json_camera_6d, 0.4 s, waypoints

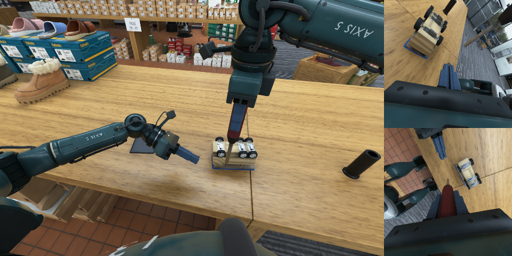R 100 -17 360, 0 75 67, 35 -62 70, 29. L 8 97 508, 87 49 7, -3 19 -98, 2. Base. Head 13 42. Camera 505, 0 -74 -67
{"right": {"position": [0.100, -0.017, 0.360], "rotation": [-0.936, -0.232, 0.264, 0.352, -0.624, 0.698], "gripper": 0.029}, "left": {"position": [0.008, 0.097, 0.508], "rotation": [0.498, -0.847, -0.185, -0.035, 0.194, -0.980], "gripper": 0.002}, "base": [0.000, 0.000, 0.000], "head": [0.220, 0.734]}

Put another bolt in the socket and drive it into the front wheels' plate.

{"right": {"position": [0.100, -0.018, 0.359], "rotation": [-0.936, -0.232, 0.265, 0.352, -0.624, 0.697], "gripper": 0.000}, "left": {"position": [0.051, 0.110, 0.490], "rotation": [0.295, -0.717, -0.632, -0.207, 0.598, -0.774], "gripper": 0.000}, "base": [0.000, 0.000, 0.000], "head": [0.219, 0.734]}
